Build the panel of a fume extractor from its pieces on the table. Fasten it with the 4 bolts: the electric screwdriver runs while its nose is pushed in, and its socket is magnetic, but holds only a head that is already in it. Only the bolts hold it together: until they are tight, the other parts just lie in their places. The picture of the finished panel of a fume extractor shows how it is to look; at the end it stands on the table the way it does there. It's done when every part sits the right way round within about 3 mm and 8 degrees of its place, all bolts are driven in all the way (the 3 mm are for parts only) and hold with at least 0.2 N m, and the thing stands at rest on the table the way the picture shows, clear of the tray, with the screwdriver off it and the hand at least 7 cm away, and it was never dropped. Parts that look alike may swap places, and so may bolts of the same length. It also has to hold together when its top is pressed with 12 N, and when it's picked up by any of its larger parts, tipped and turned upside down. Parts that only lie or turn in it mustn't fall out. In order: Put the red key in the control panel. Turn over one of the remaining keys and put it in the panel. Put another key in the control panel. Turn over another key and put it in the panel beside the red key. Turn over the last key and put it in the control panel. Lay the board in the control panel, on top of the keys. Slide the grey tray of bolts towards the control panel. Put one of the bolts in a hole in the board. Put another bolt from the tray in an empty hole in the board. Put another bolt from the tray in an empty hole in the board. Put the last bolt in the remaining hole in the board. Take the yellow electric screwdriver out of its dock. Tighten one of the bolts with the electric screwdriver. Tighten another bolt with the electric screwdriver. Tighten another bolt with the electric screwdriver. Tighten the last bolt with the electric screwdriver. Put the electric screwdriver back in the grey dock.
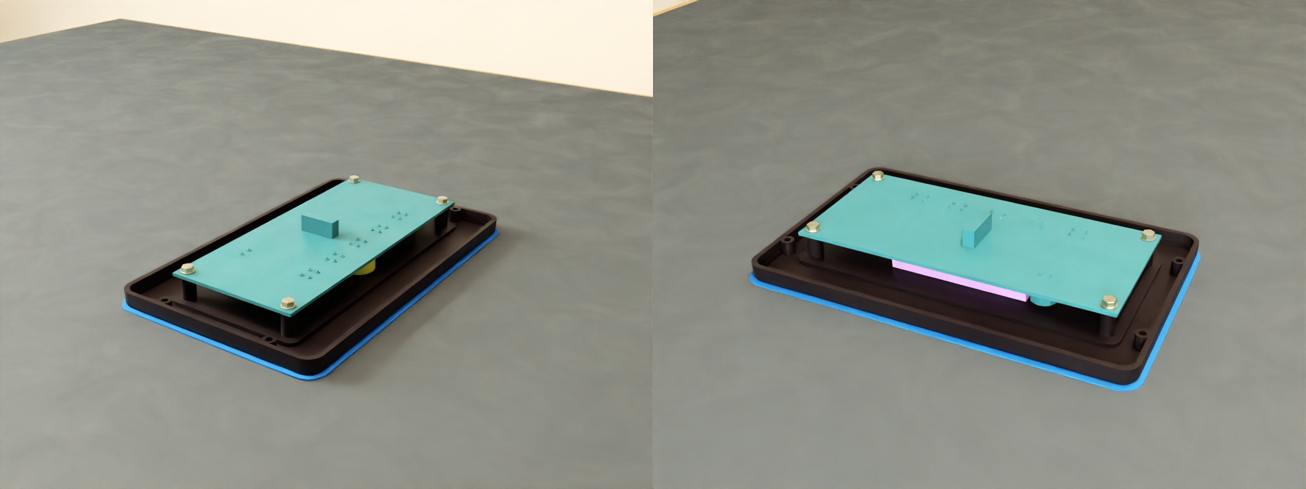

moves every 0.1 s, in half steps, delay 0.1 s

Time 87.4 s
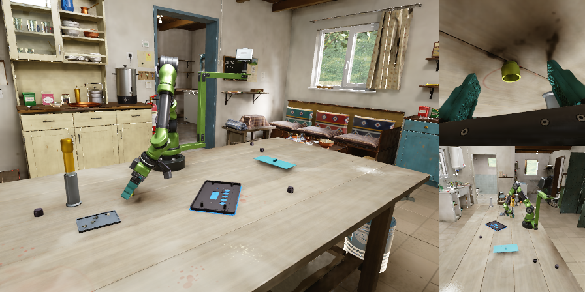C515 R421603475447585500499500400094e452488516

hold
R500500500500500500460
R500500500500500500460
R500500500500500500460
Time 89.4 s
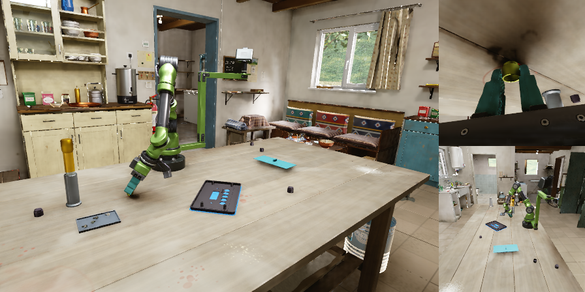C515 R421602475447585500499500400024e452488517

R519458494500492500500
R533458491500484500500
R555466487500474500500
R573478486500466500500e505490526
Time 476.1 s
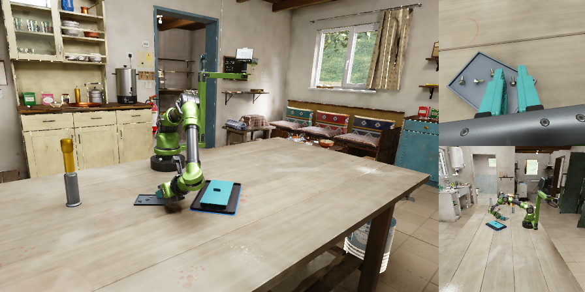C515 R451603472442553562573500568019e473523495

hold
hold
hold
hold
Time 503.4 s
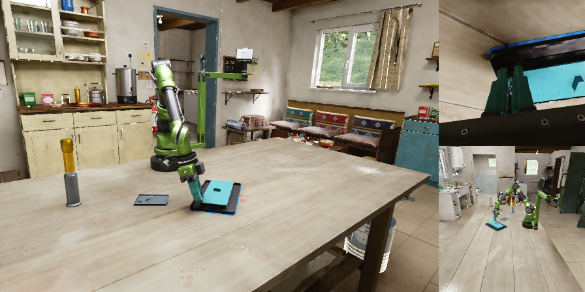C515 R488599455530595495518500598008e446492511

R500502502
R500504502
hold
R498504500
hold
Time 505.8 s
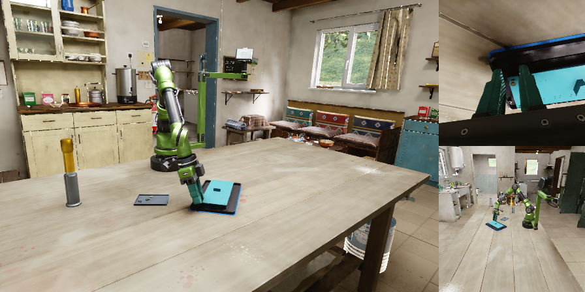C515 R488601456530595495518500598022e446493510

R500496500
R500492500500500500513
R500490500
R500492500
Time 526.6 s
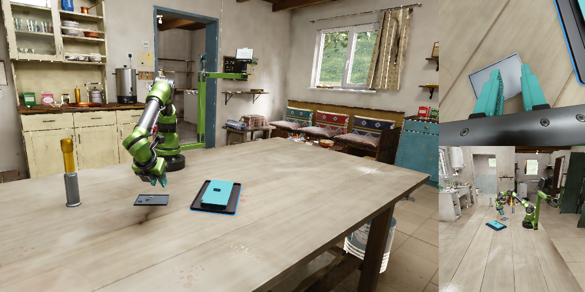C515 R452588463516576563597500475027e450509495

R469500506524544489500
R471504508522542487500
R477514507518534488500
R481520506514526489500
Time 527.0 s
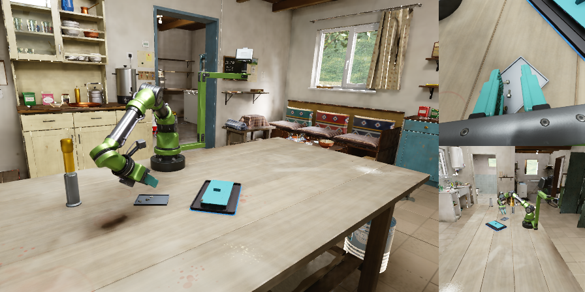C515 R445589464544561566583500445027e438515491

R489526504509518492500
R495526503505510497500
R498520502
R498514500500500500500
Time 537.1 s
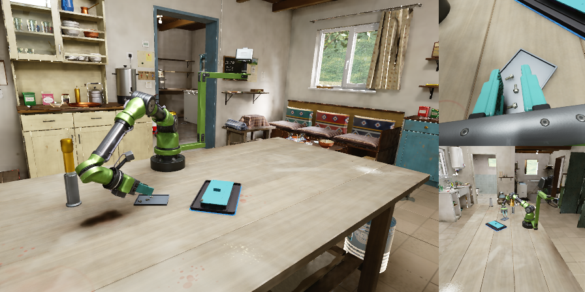C515 R442597465556553563574501433024e433522488

R498522498
R500520498
R500516500
R502512500
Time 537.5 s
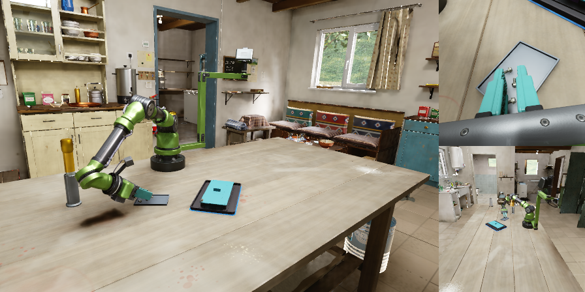C515 R442601465556553563574501433017e433525487

R502508498
hold
R500504500
R500504502500500500483
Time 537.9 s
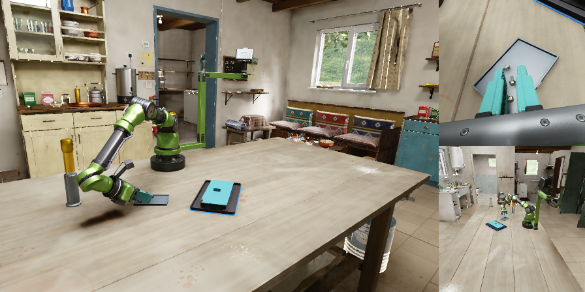C515 R442603464557553563574500433017e433527486

hold
hold
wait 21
R500500500
R500496500
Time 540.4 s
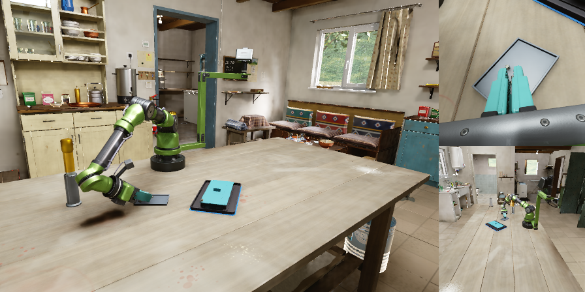C515 R442603465557553563574500433008e433527486

R500482500498500502500
R500466500496500503500
R507456503493498505500
R515454505491496508500
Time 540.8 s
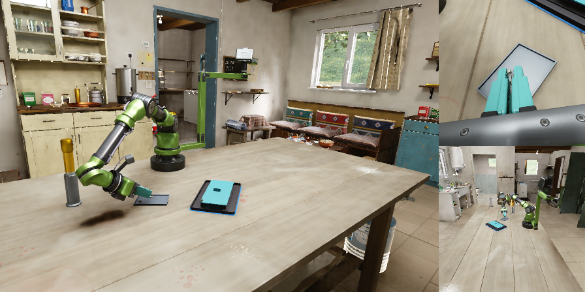C515 R442598465556555562574500433008e433523488

R530460508486494511500
R547470511481490516500
R568484515476486521500
R582494520472484524500
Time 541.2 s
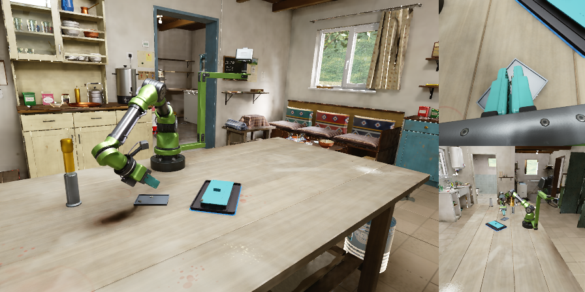C515 R450591467546568558578500438008e442511494

R589498525468482523500
R593496528466482523500
R594496532464482522500
R594494534463482520500
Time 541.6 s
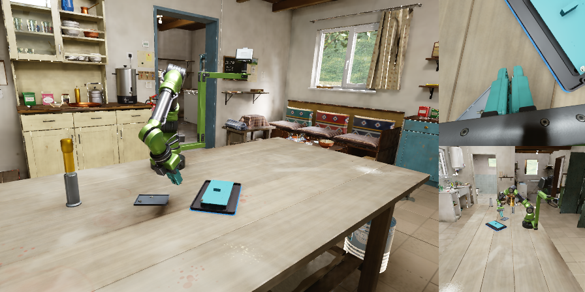C515 R470590472526586543586500448008e460497508

R593494539463482520500e547456595
R593498545461482518500
R589500550460480516500
R588498552460480516500
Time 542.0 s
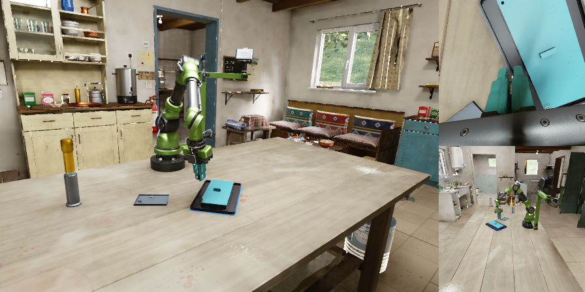C515 R490589481508598519592500460008e470487528

R584496555460482514500
R583498557462482512500
R578502556463484509500
R569508551465484509500
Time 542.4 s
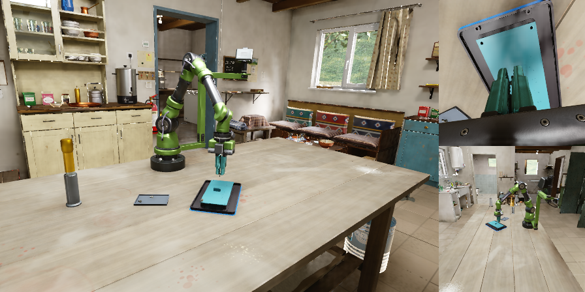C515 R508589493497599490597500474008e473483546

R555516542473488505500
R540522535480492504500e527512533
R523526522488494502500
R510526510494496501500e516510501
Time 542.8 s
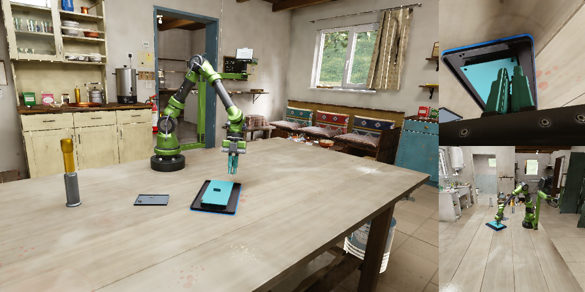C515 R518592502495596471598500482008e479484556

R503522504
R498514500e504502491
hold
hold
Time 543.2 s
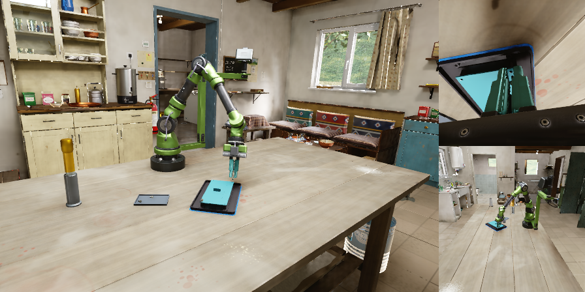C515 R519596502495595470599500483008e481486556

R500500500
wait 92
R500502500
R500504500
R498506500
R498508500
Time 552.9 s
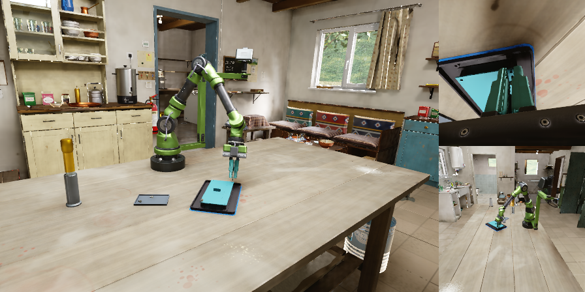C515 R519597502495595470599500483008e482486555

R500508500
R500506500
R500504498
R500504498
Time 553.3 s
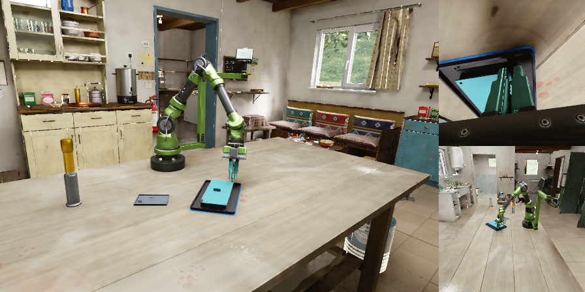C515 R519598502495595470599500483008e482487555

R500504500
R500504500498500500500
hold
R500502500
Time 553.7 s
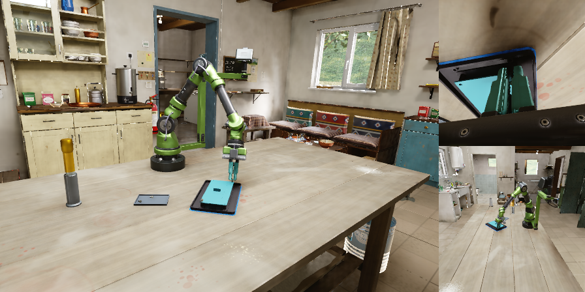C515 R518599502495595470599500483008e483487555

R500502500
hold
hold
hold
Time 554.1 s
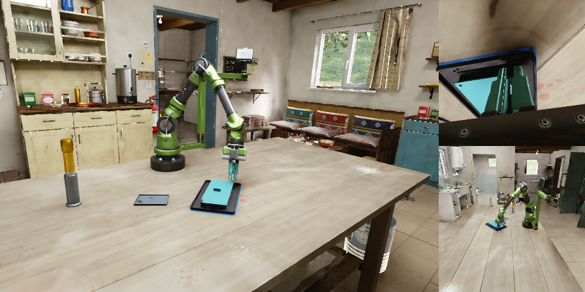C515 R518600502495595469599500483008e483487556

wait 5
R500502500
R500504498
R500506498
R500504498
hold
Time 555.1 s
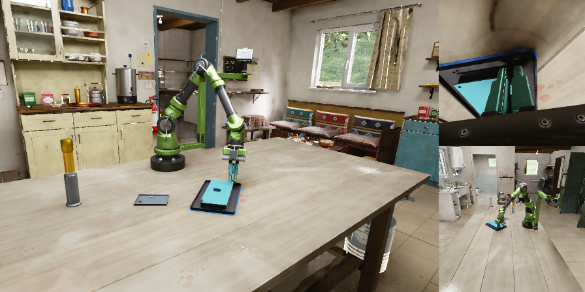C515 R518600502495595469599500483008e484488555

R500500498500500500514
R500500498500500500506
hold
hold
hold
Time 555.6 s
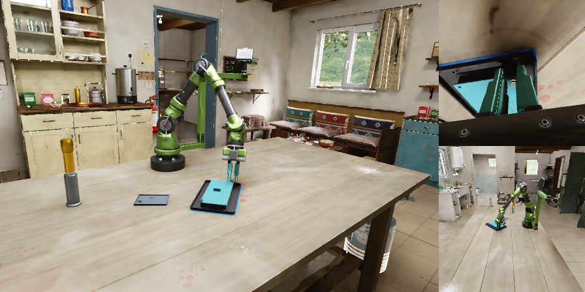C515 R518600502495595470599500483022e484488555

hold
R500500500500500500506
R500496500
R500492500500500500513
R500490500
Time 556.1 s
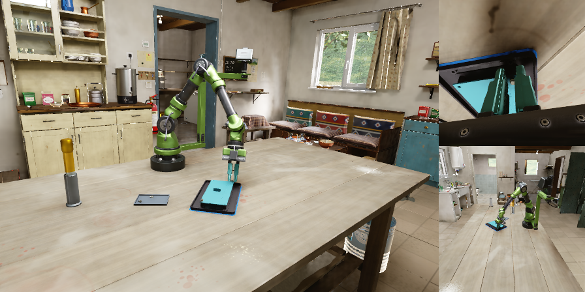C515 R518600502495595470599500483014e484488555

R500492500
hold
hold
hold
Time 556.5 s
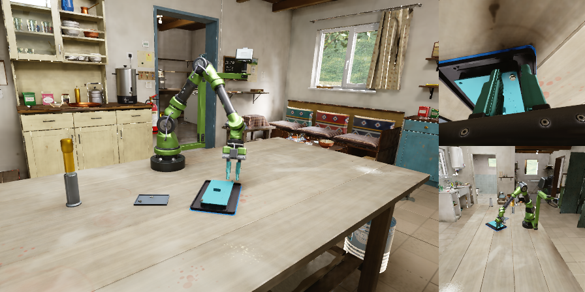C515 R518599502495595469599500483027e483487555

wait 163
R500496500
R500490500
R498480498502498500500
R493474495506496499500
R483472485512492498500
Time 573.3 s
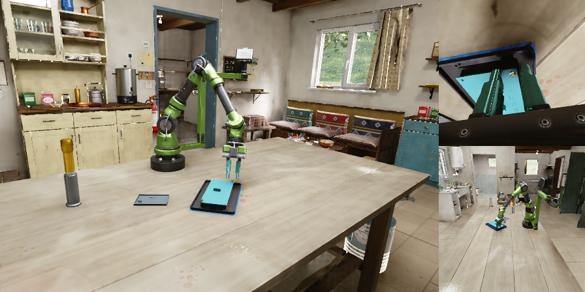C515 R518597502495595470599500484027e481486555

R471474477518486498500
R457480468526478499500
R445488460535472499500
R434496456539468500500
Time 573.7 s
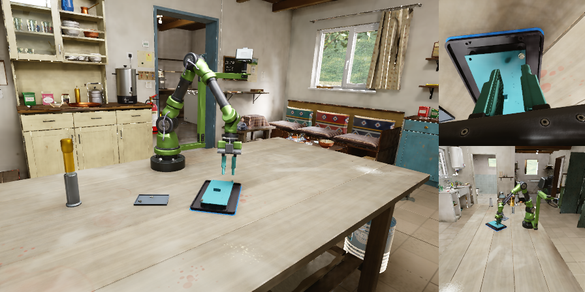C515 R512591497499598482600500494027e473482548

R428498457541464502500
R426498456542464506500
R426496456542464508500
R425496460541464512500
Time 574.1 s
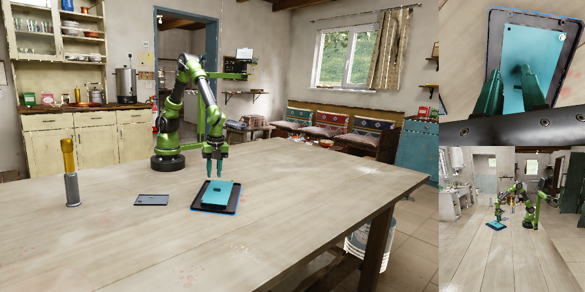C515 R497590488498599512598500518027e469485534

R421494463540464515500
R420496469538464517500
R421498473538466519500
R422500475537466523500
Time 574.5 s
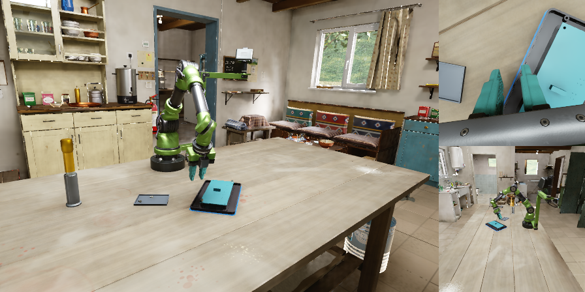C515 R481589479481591538590500544027e470493518

R422500475535464524500
R422500477534464526500
R420500479530464529500
R421500481528466529500
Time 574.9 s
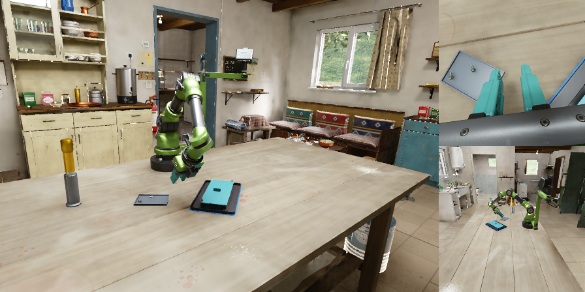C515 R464589474455573552576500565027e473504507

R425502482526468529500
R434510487520472527500
R447518490514476522500
R466522493509484516500
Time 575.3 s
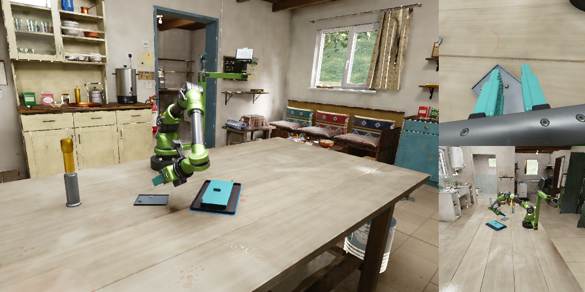C515 R448590470430551550559500581027e476513502

R481524496506492509500
R492520500503496504500
R498516500
hold
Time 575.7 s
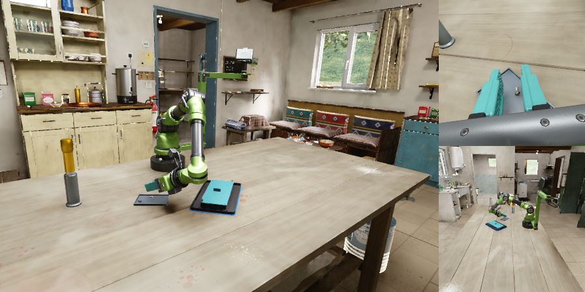C515 R442594469423542547552500585027e478518500

R500502500
hold
hold
hold
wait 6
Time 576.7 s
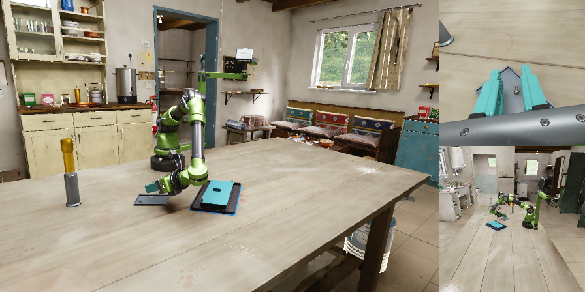C515 R443596469422542547552500586027e478519500

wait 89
R500502500500500500495
R500508500
R500516500500500500490
R498524502
R498526502
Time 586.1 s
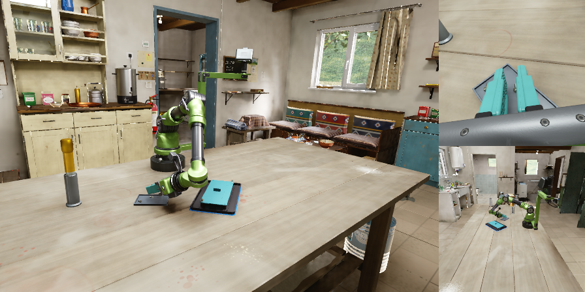C515 R443598470423542547552500586017e478520499

R500522500
R500518500
R500512500
R500506500
